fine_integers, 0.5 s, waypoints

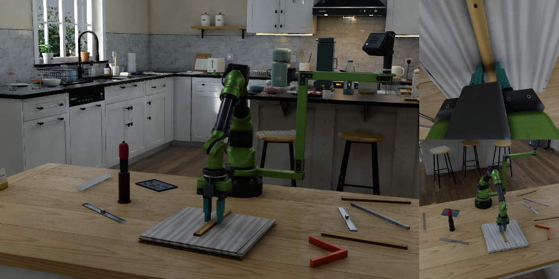R 439 36 798, 0 0 -100, -9 -100 0, 30. Camera 1947 514 1327, -93 -31 -18, -31 95 2
43909,3637,79802,-31378,1375,68,2951

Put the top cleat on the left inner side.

43926,3687,85614,-31382,1378,63,4051
